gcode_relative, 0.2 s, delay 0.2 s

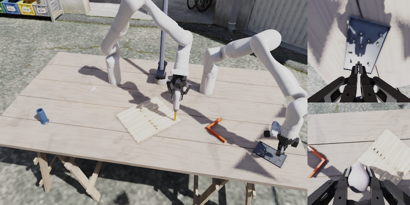R 385 139 205, 34 -2 -94, -6 -100 0, 35. L 558 685 55, 3 8 -100, -94 34 0, 2. Camera 1323 159 1017, -72 -12 -68, -16 99 0

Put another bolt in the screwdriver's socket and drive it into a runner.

T1 G91 G1 X0.0 Y0.0 Z0.0 A0.0 B0.0 C0.0 S25.4
T2 G91 G1 X0.0 Y0.0 Z0.0 A0.0 B0.0 C0.0 S0.0
